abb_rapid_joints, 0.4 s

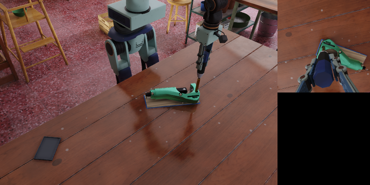R joints 13 37 9 95 -7 49 -3, 554 -62 235, 0 0 -100, 3 -100 0, 31. Torso joints 437. Base. Camera 1040 -878 880, -55 49 -68, 66 75 0
MoveAbsJ [13.3,36.8,9.0,95.0,-7.3,48.6,-2.7], vmax, fine, tool0;
g_MoveTo 31.2;
Set_torso [437.4];
Set_base [0.0,0.0,0.0];

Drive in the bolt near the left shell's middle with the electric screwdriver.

MoveAbsJ [19.2,32.3,9.0,98.3,-6.3,49.6,-9.0], vmax, fine, tool0;
g_MoveTo 0.4;
Set_base [0.0,-0.1,0.0];
